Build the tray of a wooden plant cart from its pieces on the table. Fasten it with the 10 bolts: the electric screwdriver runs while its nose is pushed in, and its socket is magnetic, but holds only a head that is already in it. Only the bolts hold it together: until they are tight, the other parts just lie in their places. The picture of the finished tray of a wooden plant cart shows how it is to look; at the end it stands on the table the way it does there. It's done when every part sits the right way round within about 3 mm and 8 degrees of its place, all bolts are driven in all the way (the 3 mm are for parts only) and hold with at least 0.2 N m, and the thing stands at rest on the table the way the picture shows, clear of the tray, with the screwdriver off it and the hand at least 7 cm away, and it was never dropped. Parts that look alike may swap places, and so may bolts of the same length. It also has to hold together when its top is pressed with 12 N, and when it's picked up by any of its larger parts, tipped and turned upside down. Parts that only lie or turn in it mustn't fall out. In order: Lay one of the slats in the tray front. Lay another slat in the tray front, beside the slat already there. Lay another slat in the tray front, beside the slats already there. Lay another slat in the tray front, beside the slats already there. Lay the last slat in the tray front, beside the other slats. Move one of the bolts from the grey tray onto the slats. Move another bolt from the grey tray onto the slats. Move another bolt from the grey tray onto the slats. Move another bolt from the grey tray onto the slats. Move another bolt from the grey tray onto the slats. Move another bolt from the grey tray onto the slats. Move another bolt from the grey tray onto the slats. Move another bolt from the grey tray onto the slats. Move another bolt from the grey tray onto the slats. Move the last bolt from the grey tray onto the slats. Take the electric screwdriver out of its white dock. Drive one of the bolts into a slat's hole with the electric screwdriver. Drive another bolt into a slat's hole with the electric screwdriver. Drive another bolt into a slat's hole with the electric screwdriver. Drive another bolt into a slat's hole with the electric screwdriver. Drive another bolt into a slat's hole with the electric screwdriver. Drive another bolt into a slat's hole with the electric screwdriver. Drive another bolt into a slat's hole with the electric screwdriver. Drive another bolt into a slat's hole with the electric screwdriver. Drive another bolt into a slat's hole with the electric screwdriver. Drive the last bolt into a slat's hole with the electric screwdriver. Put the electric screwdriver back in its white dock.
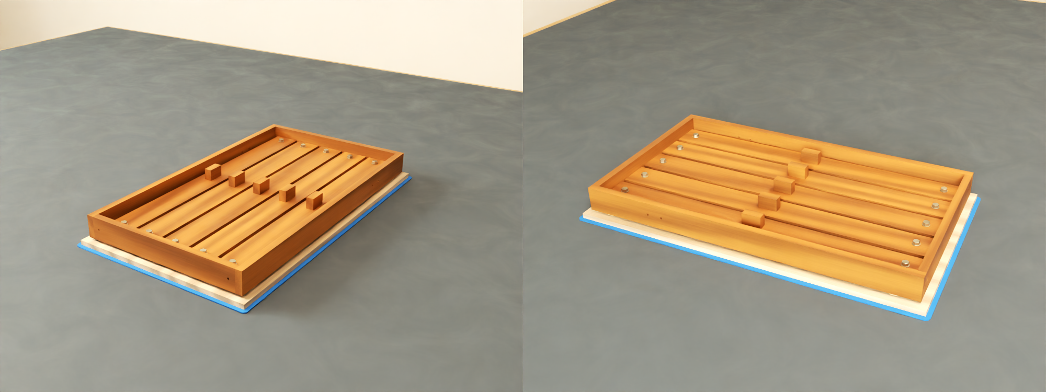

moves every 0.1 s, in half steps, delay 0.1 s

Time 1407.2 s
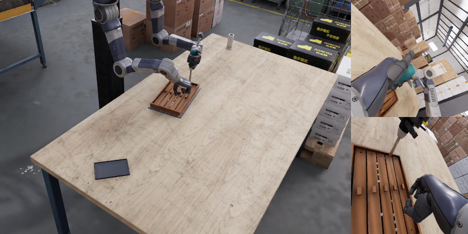C538 R524763629500600500588500547004t518533606i518561608m506544575r490540566l479539560e443739653 L528723665425480437436496577000t565404578i521455588m505462581r489464575l470445579e489744765

hold
hold
hold
hold
hold
